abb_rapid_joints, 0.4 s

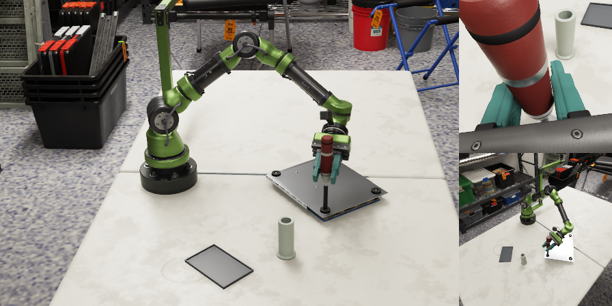R joints -17 48 -28 84 -70 83 -82, 455 -208 145, -19 -88 -44, -98 21 0, 34. Camera 422 -1718 1019, -12 87 -47, 99 11 -4
MoveAbsJ [-16.8,48.5,-28.2,84.3,-70.2,82.9,-82.3], vmax, fine, tool0;
g_MoveTo 34.2;

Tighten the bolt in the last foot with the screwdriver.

MoveAbsJ [-16.5,48.3,-28.2,84.5,-70.1,82.5,-82.2], vmax, fine, tool0;
g_MoveTo 0.0;
